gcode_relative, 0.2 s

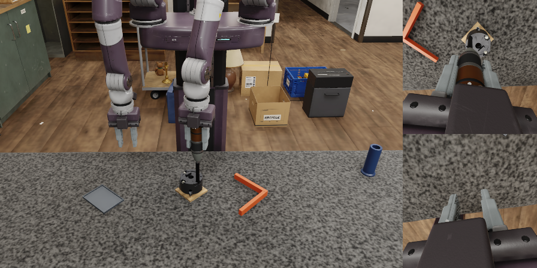R 327 -256 131, -1 0 -100, 0 -100 0, 36. L 451 -24 205, 0 0 -100, -27 -96 0, 37. Base. Camera 1277 -32 748, -85 2 -53, 2 100 0

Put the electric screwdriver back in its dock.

T2 G91 G1 X0.2 Y0.1 Z8.7 A0.0 B0.0 C0.0 S27.1
